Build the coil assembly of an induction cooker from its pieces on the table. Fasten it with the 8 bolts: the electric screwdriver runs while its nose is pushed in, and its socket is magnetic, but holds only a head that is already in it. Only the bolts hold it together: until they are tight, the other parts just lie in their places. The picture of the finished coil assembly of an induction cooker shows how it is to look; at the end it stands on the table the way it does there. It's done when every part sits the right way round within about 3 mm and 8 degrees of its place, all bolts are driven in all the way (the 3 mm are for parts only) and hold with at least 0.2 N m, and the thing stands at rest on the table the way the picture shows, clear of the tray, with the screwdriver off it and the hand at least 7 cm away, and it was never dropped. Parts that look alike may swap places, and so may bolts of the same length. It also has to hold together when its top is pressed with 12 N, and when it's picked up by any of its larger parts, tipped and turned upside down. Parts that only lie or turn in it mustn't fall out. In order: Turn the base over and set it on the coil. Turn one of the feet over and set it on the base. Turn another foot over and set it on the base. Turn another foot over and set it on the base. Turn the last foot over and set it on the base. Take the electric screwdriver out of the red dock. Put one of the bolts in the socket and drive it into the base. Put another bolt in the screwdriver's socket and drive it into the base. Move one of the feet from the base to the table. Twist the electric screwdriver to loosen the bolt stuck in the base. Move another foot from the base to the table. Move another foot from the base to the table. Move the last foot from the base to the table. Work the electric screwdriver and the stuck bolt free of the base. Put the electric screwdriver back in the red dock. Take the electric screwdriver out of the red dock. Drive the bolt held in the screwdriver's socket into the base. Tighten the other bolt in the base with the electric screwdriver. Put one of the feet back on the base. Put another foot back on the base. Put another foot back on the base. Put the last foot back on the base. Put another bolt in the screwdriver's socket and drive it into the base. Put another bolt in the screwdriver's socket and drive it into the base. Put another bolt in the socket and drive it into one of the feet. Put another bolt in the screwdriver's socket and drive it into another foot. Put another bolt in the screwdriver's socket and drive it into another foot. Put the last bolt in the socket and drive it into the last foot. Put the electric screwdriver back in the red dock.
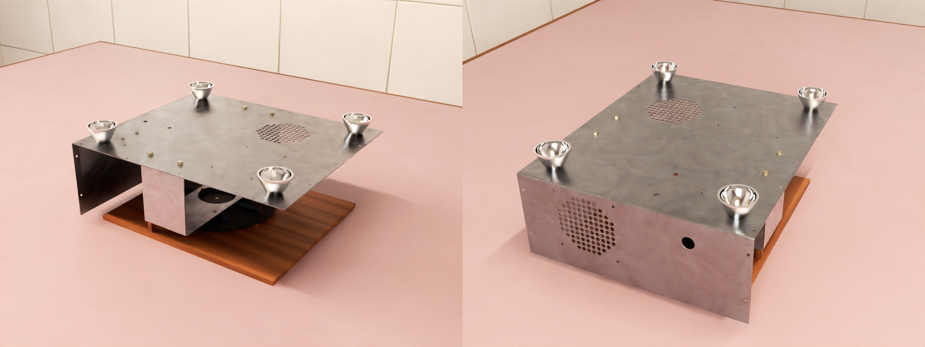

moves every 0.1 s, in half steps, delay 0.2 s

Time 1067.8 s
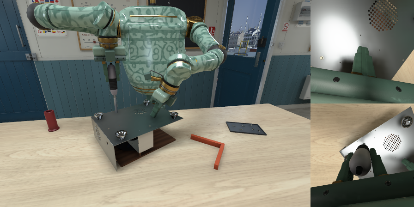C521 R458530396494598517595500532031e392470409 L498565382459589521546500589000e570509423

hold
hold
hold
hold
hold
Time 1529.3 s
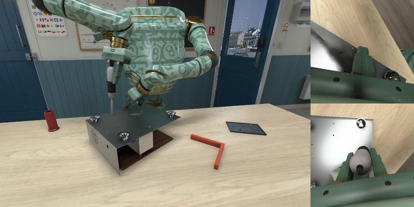C521 R458531388475594478415489551032e404457404 L465564407435570529542501591000e563516426

hold
hold
hold
hold
hold
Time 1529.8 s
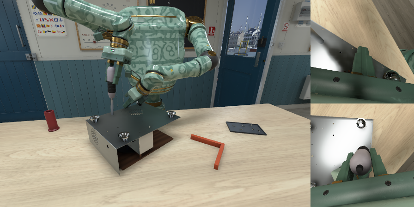C521 R458531388475594478415489551032e404457404 L465564407435570529542501591000e563516426

hold
hold
hold
hold
hold
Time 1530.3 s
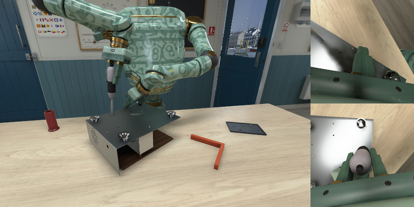C521 R458531388475594478415489551032e404457404 L465564407435570529542501591000e563516426

hold
hold
hold
hold
hold
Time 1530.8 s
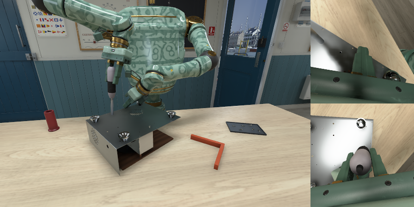C521 R458531388475594478415489551032e404457404 L465564407435570529542501591000e563516426

hold
hold
hold
hold
hold
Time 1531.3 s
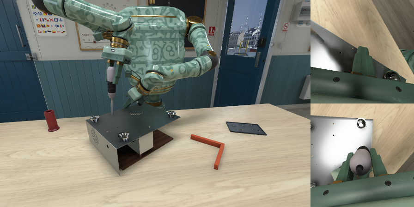C521 R458531388475594478415489551032e404457404 L465564407435570529542501591000e563516426

hold
hold
hold
hold
hold
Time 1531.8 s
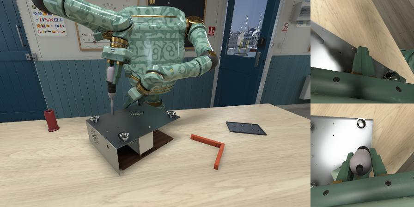C521 R458531388475594478415489551032e404457404 L465564407435570529542501591000e563516426

hold
hold
hold
hold
hold
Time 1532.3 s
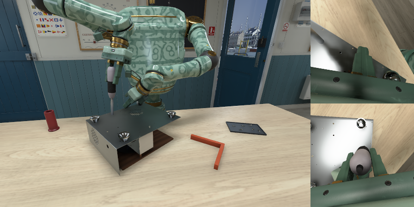C521 R458531388475594478415489551032e404457404 L465564407435570529542501591000e563516426

hold
hold
hold
hold
hold
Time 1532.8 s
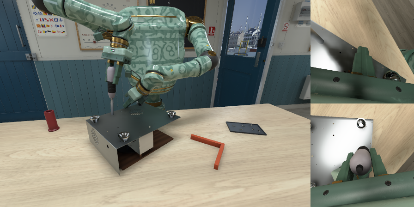C521 R458531388475594478415489551032e404457404 L465564407435570529542501591000e563516426

hold
hold
hold
hold
hold
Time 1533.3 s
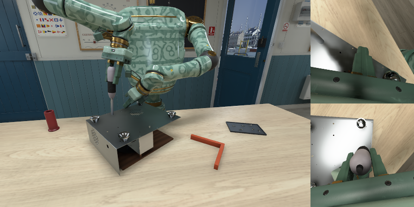C521 R458531388475594478415489551032e405457404 L465564407435570529542501591000e563516426

hold
hold
hold
hold
hold
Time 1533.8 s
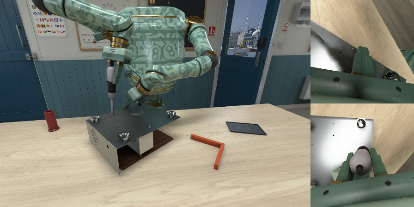C521 R458531388475594478415489551032e404457404 L465564407435570529542501591000e563516426

hold
hold
hold
hold
hold
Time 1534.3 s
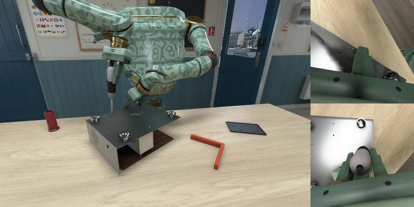C521 R458531388475594478415489551032e404457404 L465564407435570529542501591000e563516426

hold
hold
R511512491505498504500
R510512494504498502500
hold
